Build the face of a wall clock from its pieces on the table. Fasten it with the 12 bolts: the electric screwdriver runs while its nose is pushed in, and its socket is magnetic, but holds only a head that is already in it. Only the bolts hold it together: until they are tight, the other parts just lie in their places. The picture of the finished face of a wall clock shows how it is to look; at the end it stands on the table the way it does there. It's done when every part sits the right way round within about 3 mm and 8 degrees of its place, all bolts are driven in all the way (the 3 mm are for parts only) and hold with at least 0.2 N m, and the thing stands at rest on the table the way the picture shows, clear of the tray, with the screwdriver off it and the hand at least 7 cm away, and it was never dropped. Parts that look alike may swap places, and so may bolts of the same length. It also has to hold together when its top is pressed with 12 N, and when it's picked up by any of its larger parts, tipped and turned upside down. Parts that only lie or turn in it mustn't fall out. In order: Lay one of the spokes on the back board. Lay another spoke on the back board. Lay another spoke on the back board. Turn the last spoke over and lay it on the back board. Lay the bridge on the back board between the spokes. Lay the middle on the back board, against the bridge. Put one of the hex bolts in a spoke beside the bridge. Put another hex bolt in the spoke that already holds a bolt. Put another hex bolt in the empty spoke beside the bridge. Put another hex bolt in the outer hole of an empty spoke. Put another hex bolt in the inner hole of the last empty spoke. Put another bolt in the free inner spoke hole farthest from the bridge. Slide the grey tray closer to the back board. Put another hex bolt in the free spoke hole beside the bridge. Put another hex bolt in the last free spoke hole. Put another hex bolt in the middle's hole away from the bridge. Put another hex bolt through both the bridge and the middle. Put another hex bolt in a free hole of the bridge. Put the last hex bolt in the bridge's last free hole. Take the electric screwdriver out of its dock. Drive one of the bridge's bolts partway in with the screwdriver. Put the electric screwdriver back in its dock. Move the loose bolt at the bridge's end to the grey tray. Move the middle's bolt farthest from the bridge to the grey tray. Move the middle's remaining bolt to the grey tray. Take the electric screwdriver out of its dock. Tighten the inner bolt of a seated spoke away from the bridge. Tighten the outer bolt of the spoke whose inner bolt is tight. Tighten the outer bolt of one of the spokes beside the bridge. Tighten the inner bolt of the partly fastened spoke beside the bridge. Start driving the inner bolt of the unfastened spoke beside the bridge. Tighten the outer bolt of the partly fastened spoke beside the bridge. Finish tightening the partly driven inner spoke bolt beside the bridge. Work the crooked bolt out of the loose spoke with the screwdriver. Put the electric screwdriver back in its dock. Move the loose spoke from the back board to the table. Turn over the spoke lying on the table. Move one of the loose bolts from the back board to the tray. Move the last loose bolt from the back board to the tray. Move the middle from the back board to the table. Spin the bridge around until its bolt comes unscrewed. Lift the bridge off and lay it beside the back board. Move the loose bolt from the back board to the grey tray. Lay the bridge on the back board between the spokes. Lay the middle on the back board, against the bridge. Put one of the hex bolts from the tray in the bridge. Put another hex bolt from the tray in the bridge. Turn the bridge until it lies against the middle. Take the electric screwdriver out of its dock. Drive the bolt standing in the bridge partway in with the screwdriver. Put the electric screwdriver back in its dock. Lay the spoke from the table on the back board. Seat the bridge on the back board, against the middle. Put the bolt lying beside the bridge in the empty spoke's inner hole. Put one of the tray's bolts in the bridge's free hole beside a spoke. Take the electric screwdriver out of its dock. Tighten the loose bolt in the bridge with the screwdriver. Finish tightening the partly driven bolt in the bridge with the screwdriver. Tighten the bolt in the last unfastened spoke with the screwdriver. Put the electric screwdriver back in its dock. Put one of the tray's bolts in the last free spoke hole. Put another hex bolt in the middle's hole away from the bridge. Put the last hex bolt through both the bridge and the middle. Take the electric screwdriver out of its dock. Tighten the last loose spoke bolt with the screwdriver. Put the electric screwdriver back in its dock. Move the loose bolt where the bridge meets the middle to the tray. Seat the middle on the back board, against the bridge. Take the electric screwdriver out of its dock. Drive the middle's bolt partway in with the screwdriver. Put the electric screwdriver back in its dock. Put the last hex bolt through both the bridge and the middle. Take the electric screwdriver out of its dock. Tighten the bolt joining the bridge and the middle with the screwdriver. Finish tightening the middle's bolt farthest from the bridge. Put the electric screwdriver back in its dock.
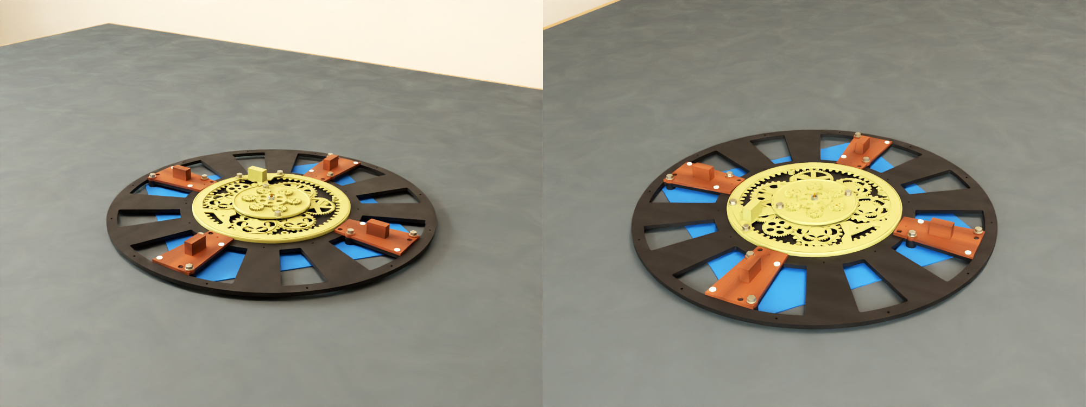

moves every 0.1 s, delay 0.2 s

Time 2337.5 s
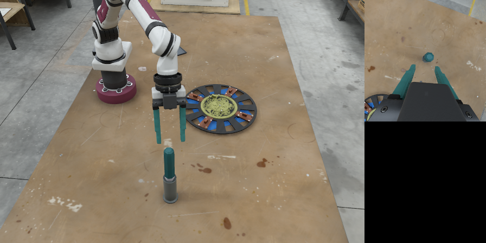C543 R495642387503594467401497485052

R524520547505482506500
R525521548505482505500
R526521548505482504500
R526521548505482504500
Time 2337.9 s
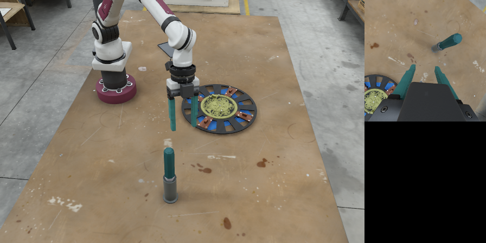C543 R505648405502596472408491463052

R526521548505481504500
R527521548505481504500
R527521548505482504500
R527521549505482503500
